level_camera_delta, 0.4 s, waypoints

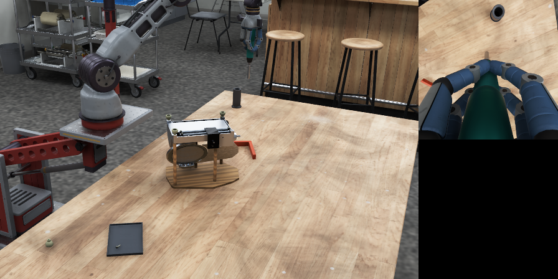R 194 514 2189, 0 100 0, 75 0 67, 0, tips 21 -4 144, 18 7 146, -18 4 144, -18 -7 145. Base. Camera 825, 1 40 92, 100 -2 0

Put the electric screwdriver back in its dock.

R463551595500512500500t498517488i500468477m500471480r500532478 B500500500
